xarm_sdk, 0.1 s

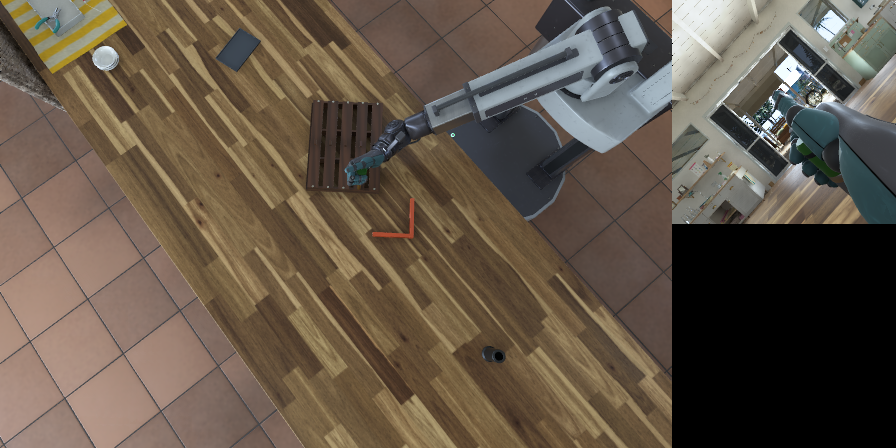R 753 -126 224, 65 75 8, 74 -66 15, 0, tips 66 95 79, 21 37 76, 5 33 74, -11 33 74, -28 39 74. Base. Camera 1005 122 1434, -11 -17 -98, -79 61 -2
arm.set_servo_cartesian([753.0, -126.1, 224.1, 63.4, -80.1, 165.3])
arm.set_gripper_position(0)
arm.move_thumb(66.0, 94.8, 79.4)
arm.move_index(21.1, 36.5, 76.1)
arm.move_middle(5.0, 33.5, 74.1)
arm.move_ring(-10.7, 33.2, 73.5)
arm.move_little(-27.7, 38.5, 74.2)
base.move(0.0, 0.0, 0.0)

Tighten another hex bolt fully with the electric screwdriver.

arm.set_servo_cartesian([753.2, -126.0, 221.9, 61.2, -80.0, 167.4])
arm.move_thumb(63.9, 95.9, 79.5)
arm.move_index(21.3, 35.7, 69.3)
arm.move_middle(5.1, 34.5, 66.3)
arm.move_ring(-10.8, 33.5, 66.8)
arm.move_little(-27.7, 37.9, 72.2)
